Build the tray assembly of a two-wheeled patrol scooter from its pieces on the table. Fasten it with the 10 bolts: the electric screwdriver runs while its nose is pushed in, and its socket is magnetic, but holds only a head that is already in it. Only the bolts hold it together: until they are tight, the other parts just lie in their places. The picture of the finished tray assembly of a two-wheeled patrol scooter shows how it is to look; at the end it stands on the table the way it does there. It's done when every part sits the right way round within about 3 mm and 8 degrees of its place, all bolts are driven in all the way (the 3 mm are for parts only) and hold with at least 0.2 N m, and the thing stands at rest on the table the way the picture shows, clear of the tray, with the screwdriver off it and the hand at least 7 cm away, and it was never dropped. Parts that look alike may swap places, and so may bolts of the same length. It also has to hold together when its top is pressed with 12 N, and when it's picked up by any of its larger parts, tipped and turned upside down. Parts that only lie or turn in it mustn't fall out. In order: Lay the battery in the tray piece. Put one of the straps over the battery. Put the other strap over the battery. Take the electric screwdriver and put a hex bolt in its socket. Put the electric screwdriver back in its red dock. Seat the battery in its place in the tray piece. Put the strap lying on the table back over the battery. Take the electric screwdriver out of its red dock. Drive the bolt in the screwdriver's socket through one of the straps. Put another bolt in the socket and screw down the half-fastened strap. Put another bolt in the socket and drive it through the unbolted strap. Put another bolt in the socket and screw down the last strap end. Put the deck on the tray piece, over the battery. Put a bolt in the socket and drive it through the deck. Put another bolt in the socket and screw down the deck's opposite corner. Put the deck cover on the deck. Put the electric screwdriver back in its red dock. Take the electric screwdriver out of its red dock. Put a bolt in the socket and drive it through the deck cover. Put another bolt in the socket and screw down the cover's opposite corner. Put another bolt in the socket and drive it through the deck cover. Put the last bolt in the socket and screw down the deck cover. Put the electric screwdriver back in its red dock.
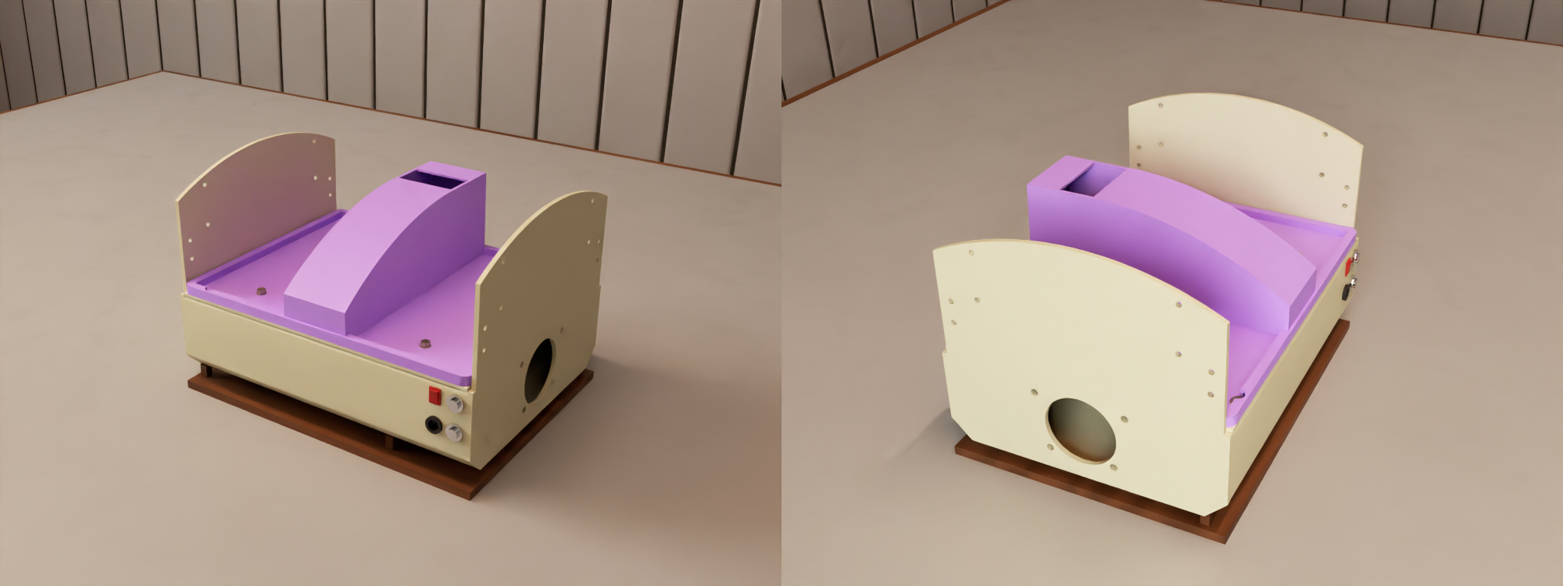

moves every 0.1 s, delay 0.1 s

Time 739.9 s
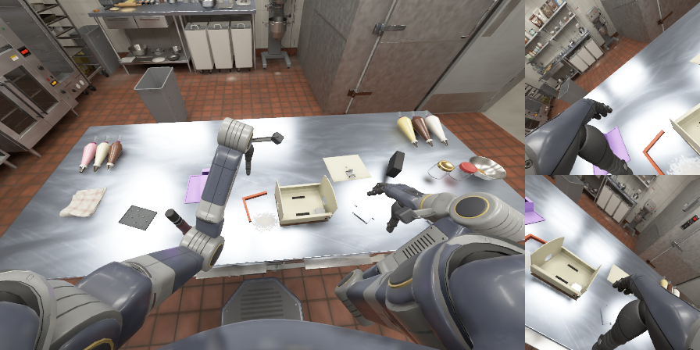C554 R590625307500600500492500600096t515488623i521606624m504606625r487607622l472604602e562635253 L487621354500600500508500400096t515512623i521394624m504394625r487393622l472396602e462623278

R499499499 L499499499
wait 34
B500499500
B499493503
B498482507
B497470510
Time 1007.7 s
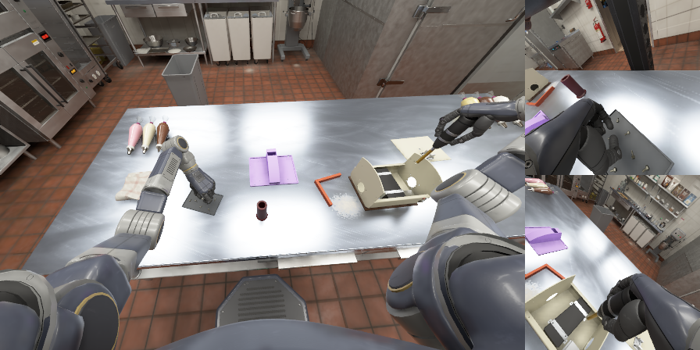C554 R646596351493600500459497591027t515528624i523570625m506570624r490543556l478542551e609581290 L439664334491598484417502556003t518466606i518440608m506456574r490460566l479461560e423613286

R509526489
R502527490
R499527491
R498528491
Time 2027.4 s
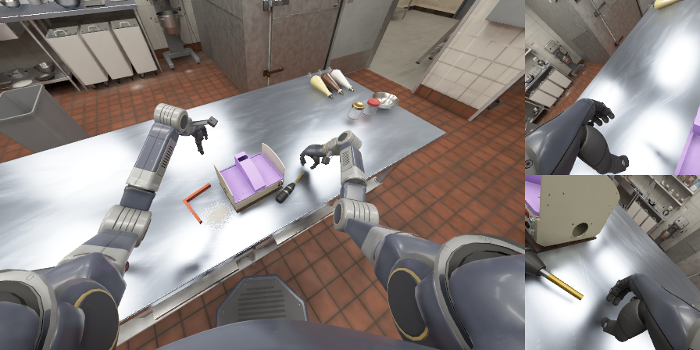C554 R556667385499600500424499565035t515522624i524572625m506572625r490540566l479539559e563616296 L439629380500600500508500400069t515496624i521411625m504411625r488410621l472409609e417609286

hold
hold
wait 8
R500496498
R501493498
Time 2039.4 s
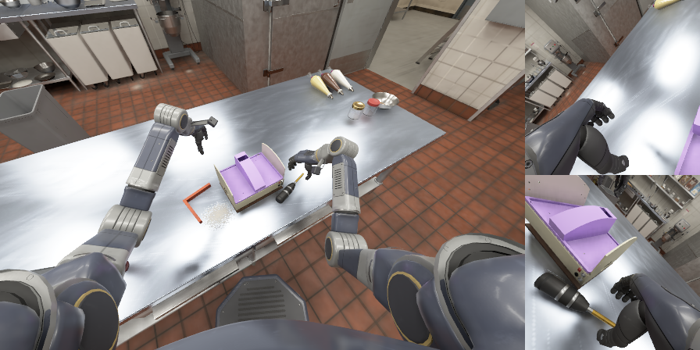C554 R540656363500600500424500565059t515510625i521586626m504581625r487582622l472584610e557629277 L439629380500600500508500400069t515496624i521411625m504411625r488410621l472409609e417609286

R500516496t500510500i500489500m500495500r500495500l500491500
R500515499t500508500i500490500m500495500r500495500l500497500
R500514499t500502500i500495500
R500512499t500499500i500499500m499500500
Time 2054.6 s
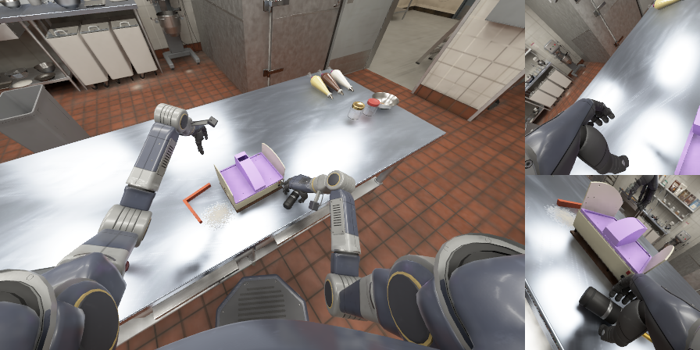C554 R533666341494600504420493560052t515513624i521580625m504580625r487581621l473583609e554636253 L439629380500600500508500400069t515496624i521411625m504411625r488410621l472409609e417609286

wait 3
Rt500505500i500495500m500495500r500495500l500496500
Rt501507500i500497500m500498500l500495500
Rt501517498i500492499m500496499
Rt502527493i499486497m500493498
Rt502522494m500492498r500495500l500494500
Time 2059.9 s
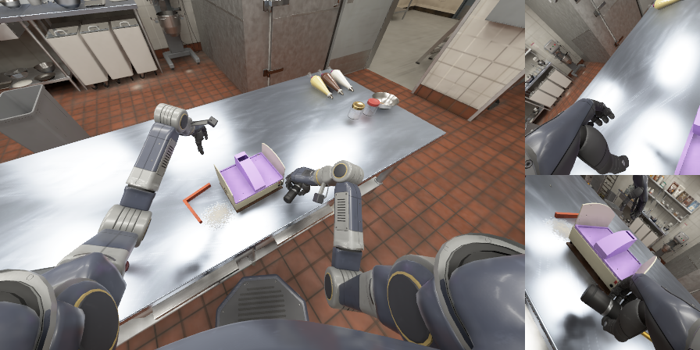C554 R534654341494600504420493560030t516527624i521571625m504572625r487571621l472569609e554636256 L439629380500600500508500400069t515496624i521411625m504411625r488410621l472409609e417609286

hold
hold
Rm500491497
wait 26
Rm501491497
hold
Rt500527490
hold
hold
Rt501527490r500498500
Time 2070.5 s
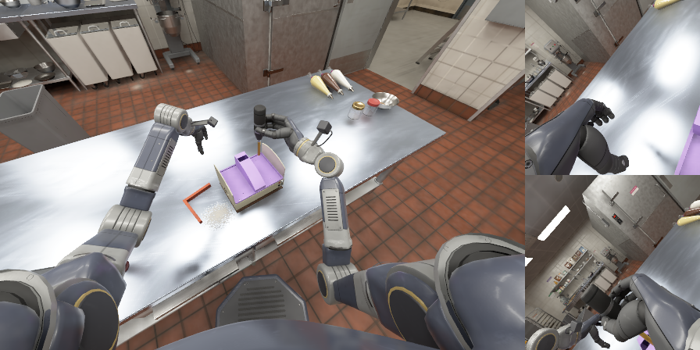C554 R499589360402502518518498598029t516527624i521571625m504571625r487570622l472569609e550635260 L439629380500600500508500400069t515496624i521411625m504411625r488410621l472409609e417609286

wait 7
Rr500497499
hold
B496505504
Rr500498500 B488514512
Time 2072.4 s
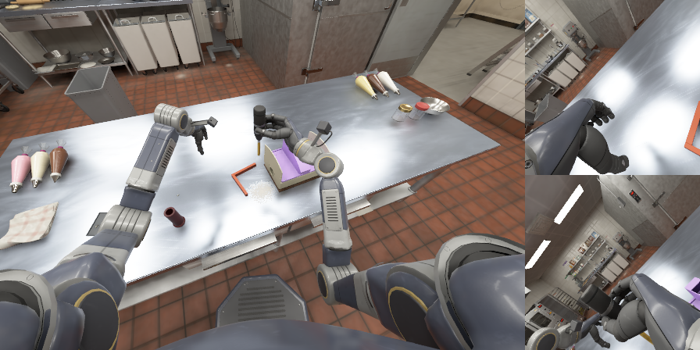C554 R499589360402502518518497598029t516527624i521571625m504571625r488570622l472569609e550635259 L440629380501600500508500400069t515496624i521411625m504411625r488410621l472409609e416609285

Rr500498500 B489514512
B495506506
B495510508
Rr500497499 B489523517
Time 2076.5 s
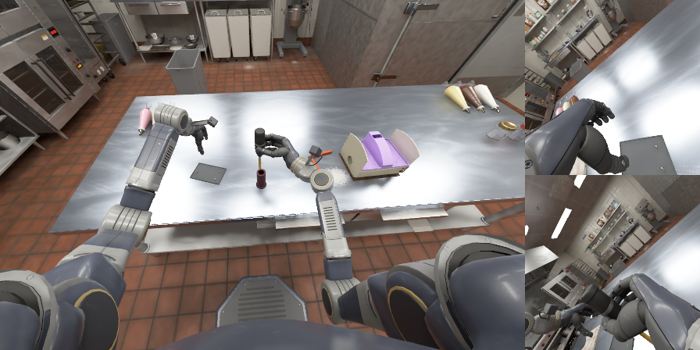C554 R499609359402504518518498598029t516527624i521571625m504571625r487570621l472569609e552636251 L439629380500600500508500400069t515496624i521411625m504411625r488410621l472409609e417609286

hold
hold
Rt502527490r500498500
hold
hold
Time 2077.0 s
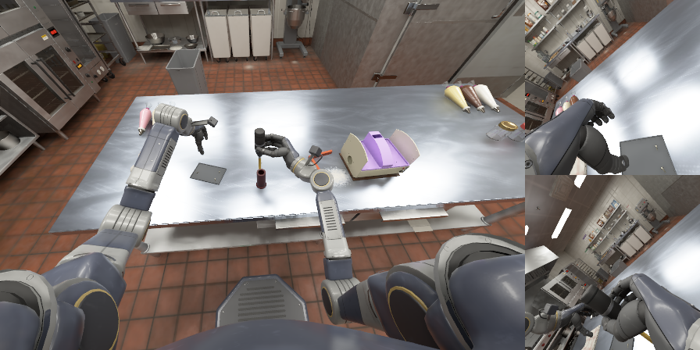C554 R499609359402504518518498598029t515527624i521571625m504571625r487570622l472569609e552636251 L439629380500600500508500400069t515496624i521411625m504411625r488410621l472409609e417609286

hold
Rr500497499
hold
hold
hold
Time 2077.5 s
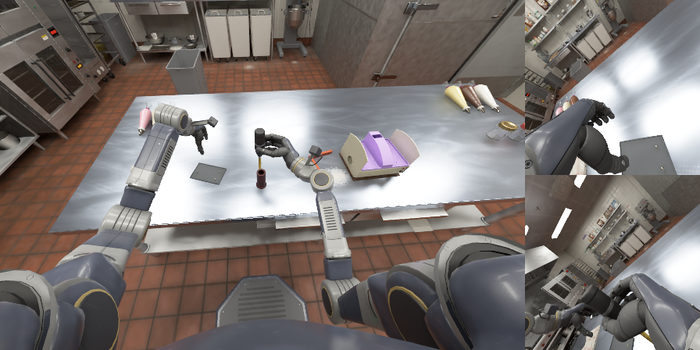C554 R499609359402504518518498598029t515527624i521571625m503571625r487570621l472569609e552636251 L439629380500600500508500400069t515496624i521411625m504411625r488410621l472409609e417609286

hold
hold
hold
hold
hold
hold
Rt503527490
hold
hold
hold
hold
hold
hold
hold
hold
hold
hold
hold
hold
Rm500492498
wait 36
Rr501498500
hold
hold
Rr500497499
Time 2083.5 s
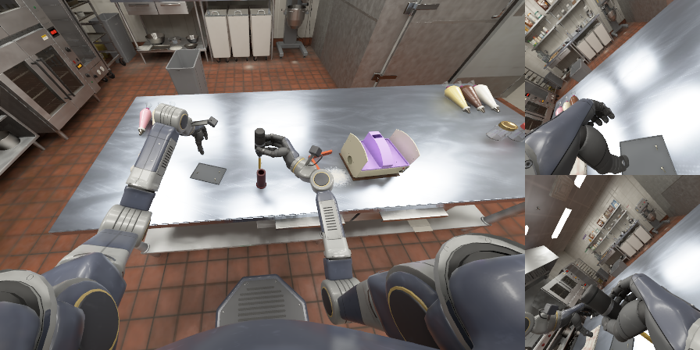C554 R499609359402504518518498598029t515527624i521571625m503572625r487570622l472569609e552636251 L439629380500600500508500400069t515496624i521411625m504411625r488410621l472409609e417609286

hold
hold
hold
R501500498
R503502497501500499500
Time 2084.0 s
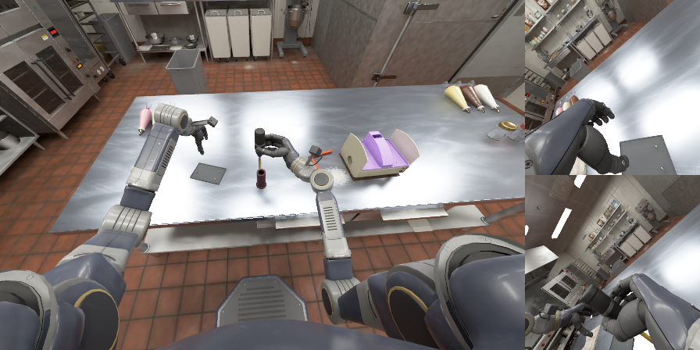C554 R499610359402504518518498598029t515527624i521571625m503571625r487570621l472569609e552636250 L439629380500600500508500400069t515496624i521411625m504411625r488410621l472409609e417609286

R503507497r500498500
R502512497
R501515498
R501518498r501497499
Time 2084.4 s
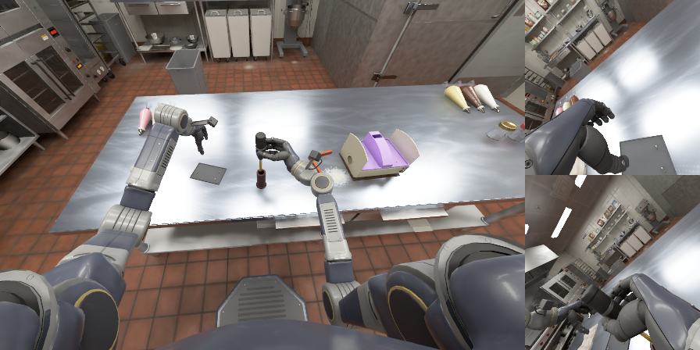C554 R500615359402505518518497598029t515527624i521571625m503571625r487570622l472569609e552636248 L439629380500600500508500400069t515496624i521411625m504411625r488410621l472409609e417609286

R501520498
R500520498
R500519499
R500518499r500498500
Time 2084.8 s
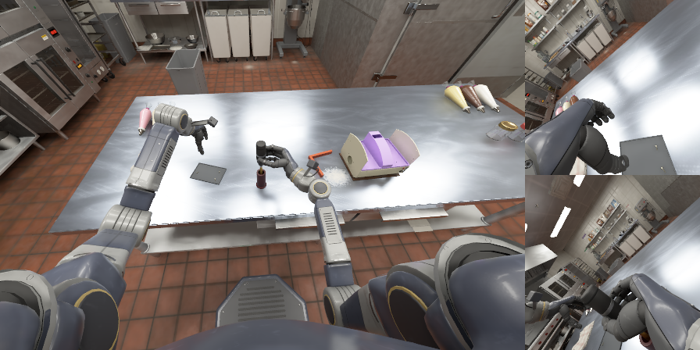C554 R500624358402505518518497598029t515527624i521571625m503571625r487570621l472569609e552636246 L439629380500600500508500400069t515496624i521411625m504411625r488410621l472409609e417609286

R501516499
R500515499
R500513500m501492497r500497499
R500510499
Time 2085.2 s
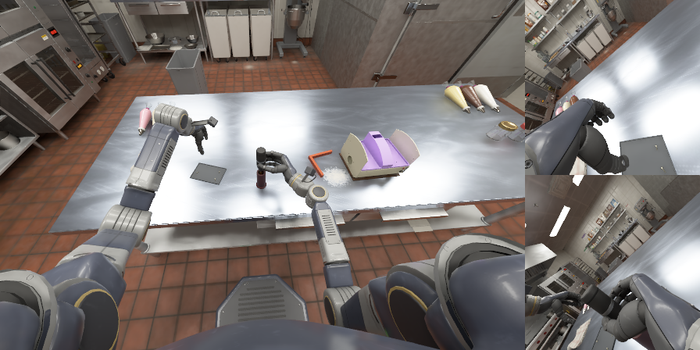C554 R500632359402505518518497598029t515527624i521571625m503571625r487570622l472569609e552636246 L439629380500600500508500400069t515496624i521411625m504411625r488410621l472409609e417609286

R501508499
R501508499
R501506499r500498500
R501504499
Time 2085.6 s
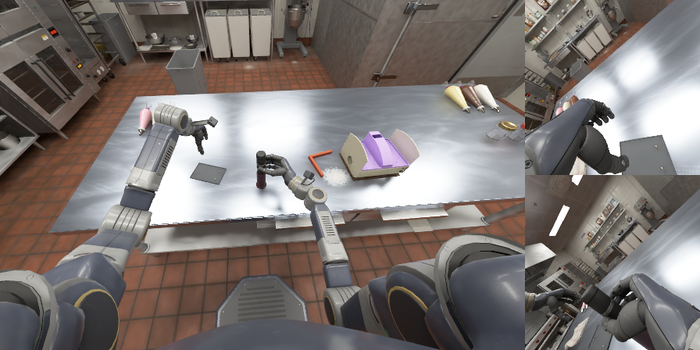C554 R500635358402504518518497598029t515527624i521571625m504571625r487570621l472569609e552636246 L439629380500600500508500400069t515496624i521411625m504411625r488410621l472409609e417609286

R501502499
R500500499
R500499499t504527490r500497499
hold
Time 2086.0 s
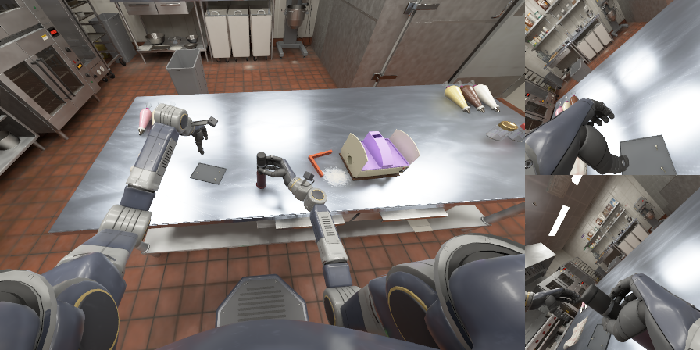C554 R500636358402505518518497598029t515527624i521571625m504571625r487570622l472569609e552636246 L439629380500600500508500400069t515496624i521411625m504411625r488410621l472409609e417609286

hold
Rt503527490
Rm500492498r500498500
hold
hold
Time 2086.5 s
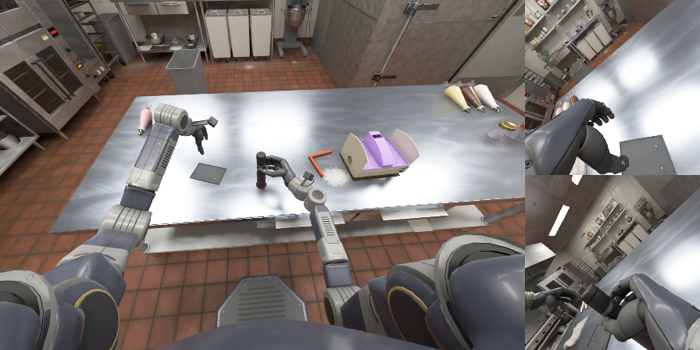C554 R500636359402505518518497598029t516527624i521571625m504571625r487570621l472569609e552636246 L439629380500600500508500400069t515496624i521411625m504411625r488410621l472409609e417609286

Rt502527490
hold
hold
hold
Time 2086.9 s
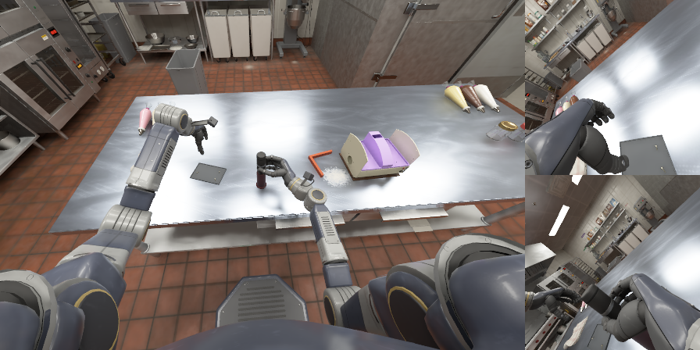C554 R500636359402505518518497598029t516527624i521571625m504571625r487570622l472569609e552636246 L439629380500600500508500400069t515496624i521411625m504411625r488410621l472409609e417609286

hold
hold
Rr501497499
hold
hold
Rr500498500
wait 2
Rr500497499
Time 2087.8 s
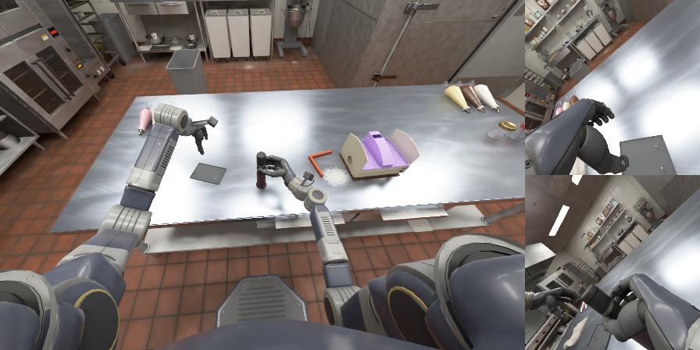C554 R500636359402505518518497598029t515527624i521571625m504571625r487570622l472569609e552636246 L439629380500600500508500400069t515496624i521411625m504411625r488410621l472409609e417609286

hold
hold
Rt501519494i500488497m501494498r500499500
Rt501513497i500492499m501496499
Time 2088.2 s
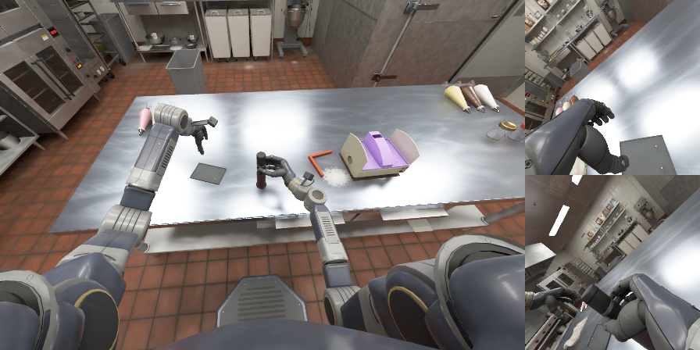C554 R500636359402505518518497598030t515526624i521571625m504571625r487570622l472569609e552636246 L439629380500600500508500400069t515496624i521411625m504411625r488410621l472409609e417609286

Rt500509498i500494499m501497499r501500500
Rt501507498i500495499m500498499
Rt501505499i500497500
Rt502504500m500499500r499500500
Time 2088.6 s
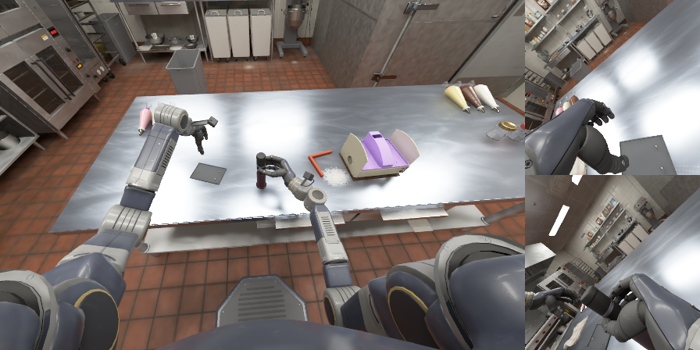C554 R500636359402505518518497598032t514525624i521571625m504572625r488571622l472569609e552636246 L439629380500600500508500400069t515496624i521411625m504411625r488410621l472409609e417609286

Rt502503500i500498500
Rt502503499
Rt501502499i500499499r501499500
hold
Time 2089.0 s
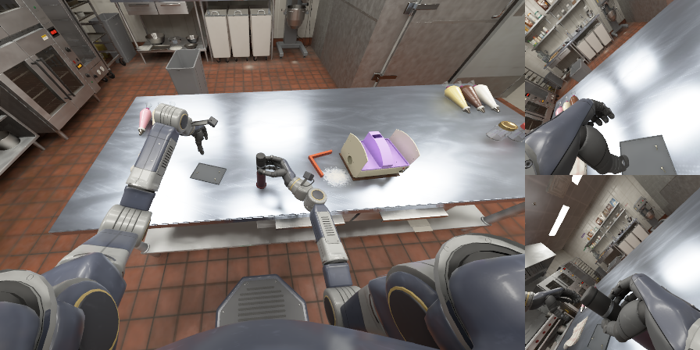C554 R500636359402505518518497598033t514523624i521571625m504572625r487571622l472569609e552636246 L439629380500600500508500400069t515496624i521411625m504411625r488410621l472409609e417609286

hold
Rt502502500m499500500r500498500
hold
Rt501501500i500500501m501500500r500499500
R500500499t499500500i500500501m501500500r500501500
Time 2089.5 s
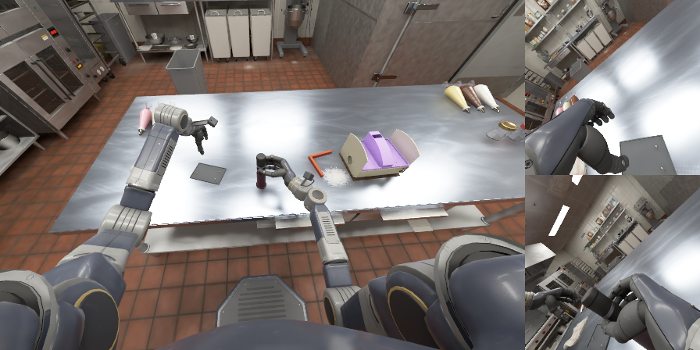C554 R500636359402505518518497598034t514523624i521571625m504572625r487571622l472569609e552636246 L439629380500600500508500400069t515496624i521411625m504411625r488410621l472409609e417609286

Rt500499500i500501500m501501500r500502500l500502500
Rt500497500i500503499m500503500r500503500l500503500
Rl500503500
Rt500497500r500504500l500505500
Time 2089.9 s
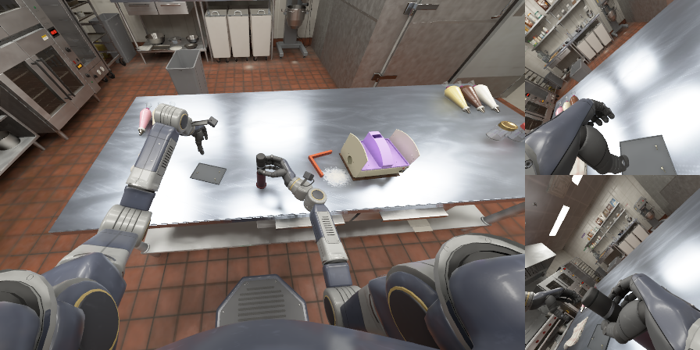C554 R500636359402504518518497598038t514520624i521574625m505574625r487573622l472572609e552636246 L439629380500600500508500400069t515496624i521411625m504411625r488410621l472409609e417609286

Rl500506500
Rt501499500
Rt501492500i500508501m500508500r501507499l500509500
Rl500508500
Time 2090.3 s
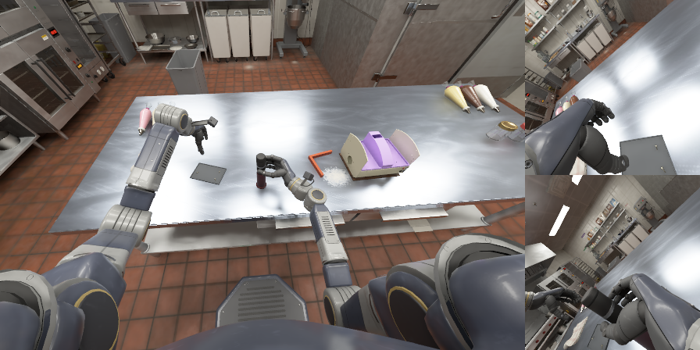C554 R500636359402504518518497598044t515517624i521576625m504577625r487578622l472579610e552636246 L439629380500600500508500400069t515496624i521411625m504411625r488410621l472409609e417609286

Rr500505500
hold
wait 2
Rt500493500i500508500m500507500r500508500l500507499
Rt500492500m500508500
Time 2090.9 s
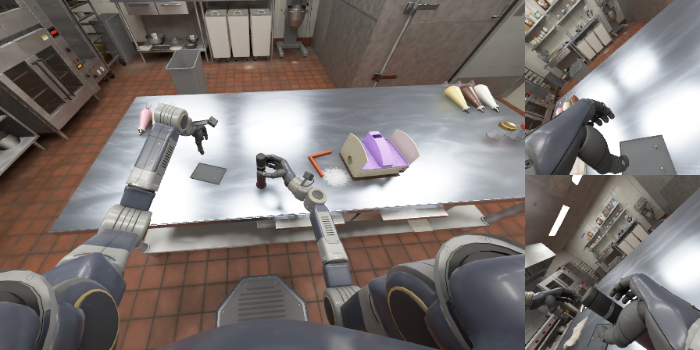C554 R500636359402505518518497598057t515511624i521582626m504583625r487583622l472585609e552636246 L439629380500600500508500400069t515496624i521411625m504411625r488410621l472409609e417609286

hold
Rl501501499
hold
hold
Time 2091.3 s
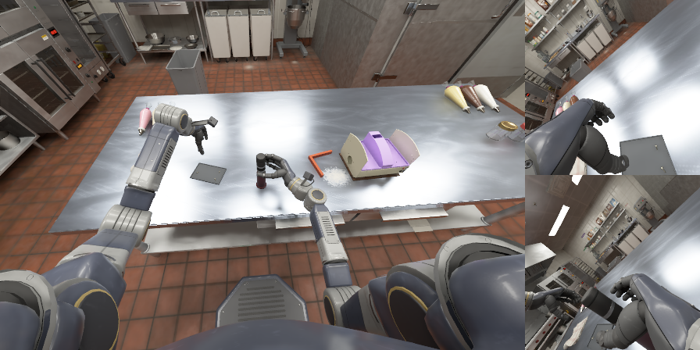C554 R500636359402505518518497598071t515503624i521590626m504590625r487591622l473591609e552636246 L439629380500600500508500400069t515496624i521411625m504411625r488410621l472409609e417609286

Rl499503499
hold
hold
hold
hold
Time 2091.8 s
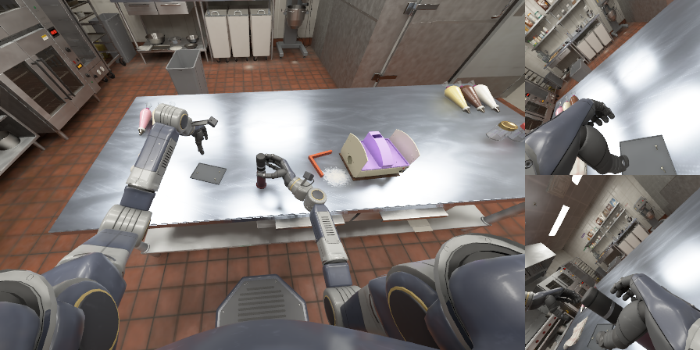C554 R500636359402505518518497598072t515503624i521590626m504590625r487591622l473591609e552636246 L439629380500600500508500400069t515496624i521411625m504411625r488410621l472409609e417609286

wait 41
R501499499
R504498498
R510497497
R517495495
R522494494
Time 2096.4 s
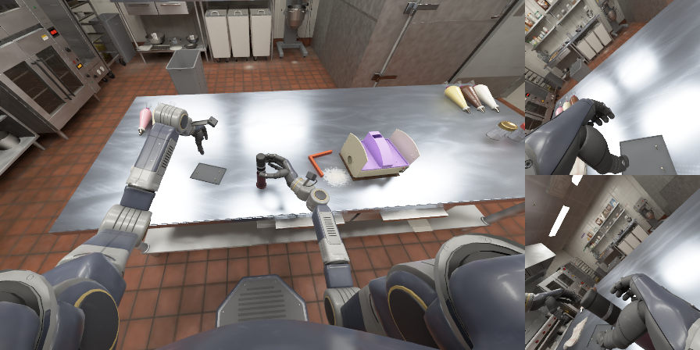C554 R505635358402505518518497598072t515503624i521590626m504590625r487591622l473591609e552636245 L439629380500600500508500400069t515496624i521411625m504411625r488410621l472409609e417609286

R523490494
R522482495
R519475495
R515469496
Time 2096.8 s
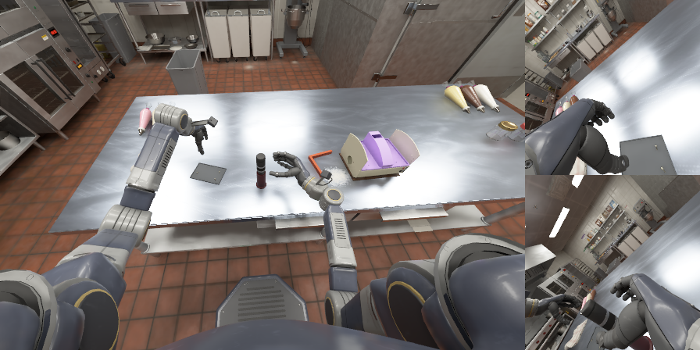C554 R514628356402505518518497598072t515503624i521590626m504590625r487591622l473591609e552636243 L439629380500600500508500400069t515496624i521411625m504411625r488410621l472409609e417609286

R511470497
R508476498
R505486499
hold
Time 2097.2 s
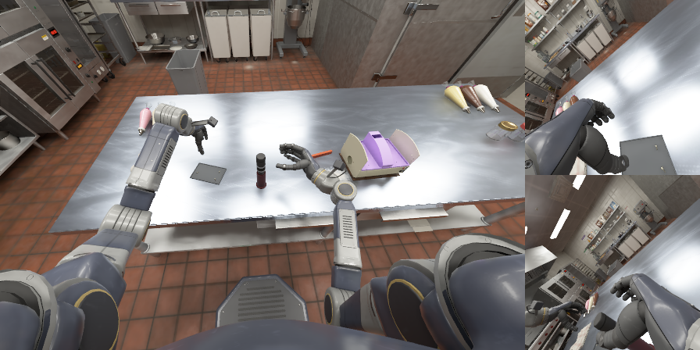C554 R518618355402505518518497598072t515503624i521590626m504590625r487591622l473591609e552636245 L439629380500600500508500400069t515496624i521411625m504411625r488410621l472409609e417609286

R500498499
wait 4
Rt500499500i500502500
Rt500495500i501507500m500504500r500490499l500498501
Rt500489500i502509500m501509500r501466486l503473501
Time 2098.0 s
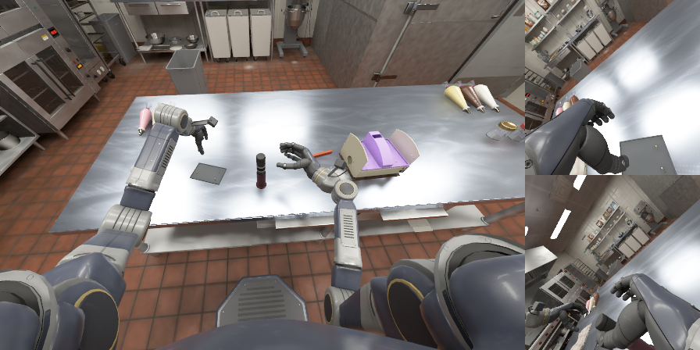C554 R518618355402504518518497598073t515503624i521591626m504591625r487590622l473591609e552636245 L439629380500600500508500400069t515496624i521411625m504411625r488410621l472409609e417609286

Rt500487499i502513498m502513500r502453462l507450483
Rt500490499m502512500r503464450l506454458
Rm501507500r502485465l503479453
Rl500498473
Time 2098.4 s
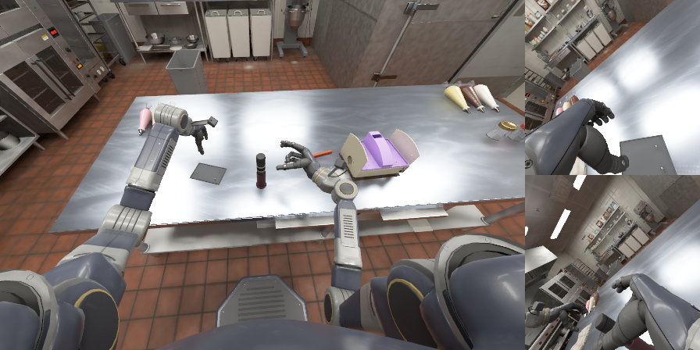C554 R518618355402504518518497598096t515489623i523605624m506605625r490540577l479537579e552636245 L439629380500600500508500400069t515496624i521411625m504411625r488410621l472409609e417609286

Rl500502489
Rr500500498l500501497
Rr500500498l500501497
Rr500500498l500500499
Rr500500498
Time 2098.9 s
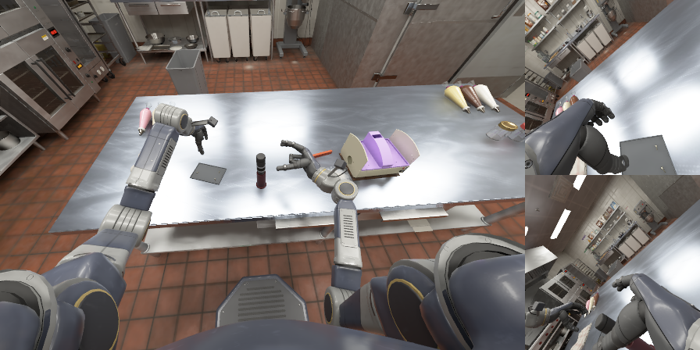C554 R518618355402504518518497598096t515488623i523605624m506606625r490540569l479539560e552636245 L439629380500600500508500400069t515496624i521411625m504411625r488410621l472409609e417609286

R498498500500499496500r500500498
R495496500498498489500
R491494501496497480500t500506502i500495502r500500499
R487493502496495473500t500505502i500496502m500495500
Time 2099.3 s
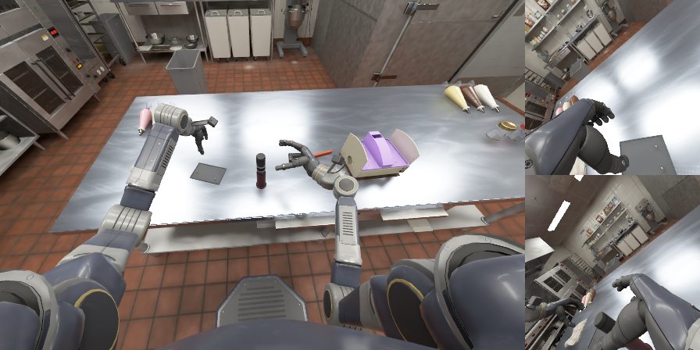C554 R515617356404522515515497599096t515489623i523605624m506606625r490540567l479539560e552636249 L439629380500600500508500400069t515496624i521411625m504411625r488410621l472409609e417609286

R485492502496495469500t500507501i500493501
R485491503496495468500m500495500
R485491504497495468500t500504500m500495500
R485491504497496468500t500503500i500497500m500495500
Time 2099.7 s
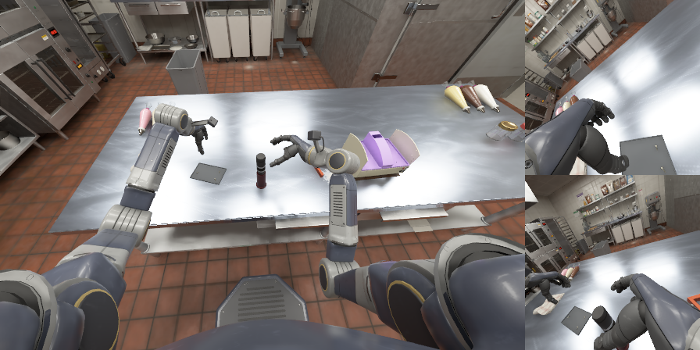C554 R509615357424564505505498600087t515496624i523597625m506600625r490540567l479539560e551633267 L439629380500600500508500400069t515496624i521411625m504411625r488410621l472409609e417609286

R484492503498496467500t500505500i500495500m500495500
R483492503499495467500m500495500
R483493503500495468500t500504500i500496500m500490500
R483494503500495468500t500504500i500496500m500495500
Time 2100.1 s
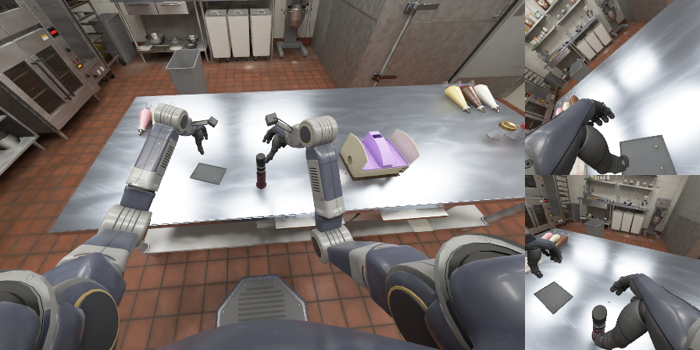C554 R503613358464593500497499600075t515501625i523592625m506592625r490540567l479539560e547624286 L439629380500600500508500400069t515496624i521411625m504411625r488410621l472409609e417609286

R485495502500495471500t500504500i500496500m500495500
R488496501501496477500t500504500i500496500m500497500
R492497500501498485500t500504500i500499500
Rt501516500i500493500m500492499r500500498l500500498
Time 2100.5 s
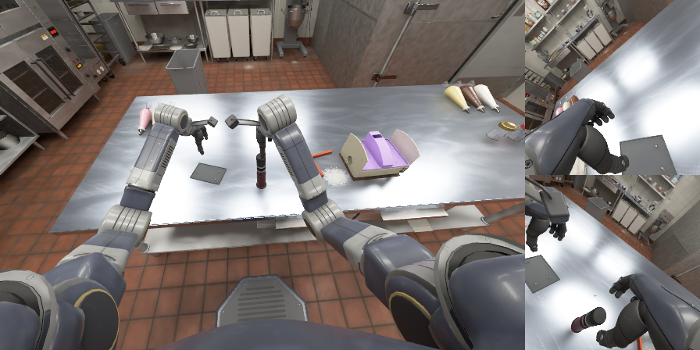C554 R499612359499600499492500600066t515506625i523588626m506586625r490540567l479539560e542616296 L440629380500600500508500400069t515496624i521411625m504411625r488410621l472409609e417609286

Rt502528497i500486500m500486498r500500497l501500497
Rt500497500i501500500m500502500r500501500l501500500
Rl500500501
hold
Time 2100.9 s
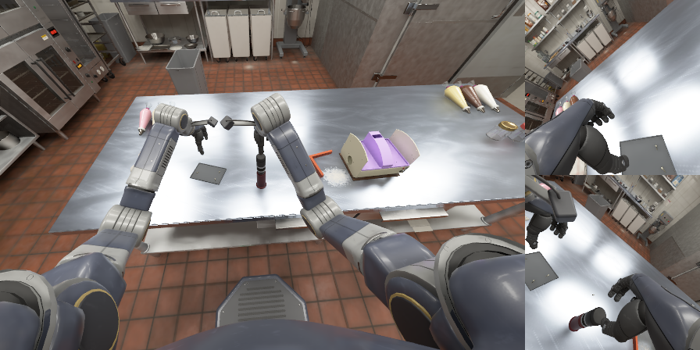C554 R499612359500600500492500600055t515513625i524584626m506584625r490540566l479539559e541616296 L439629380500600500508500400069t515496624i521411625m504411625r488410621l472409609e417609286

Rl500500501
hold
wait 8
R501500499501500500500
R500504497502500499500
